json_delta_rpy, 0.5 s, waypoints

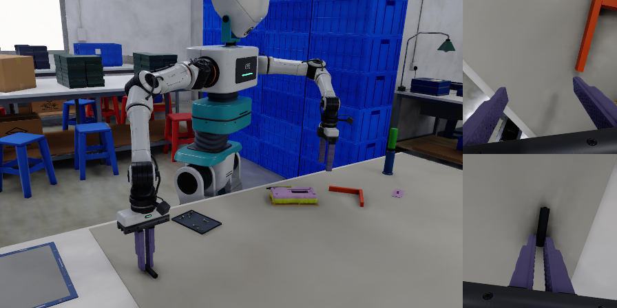R 198 -747 778, 0 -1 -100, -41 -91 1, 13. L 469 129 850, 0 0 -100, 50 -87 0, 102. Base. Camera 813 -1496 1401, -42 86 -31, 90 44 3

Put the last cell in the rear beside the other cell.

{"right": {"position": {"x": 3.8, "y": 13.6, "z": 20.9}, "rotation": {"roll": 0.5, "pitch": 0.1, "yaw": 1.5}, "grip": 0.08}}
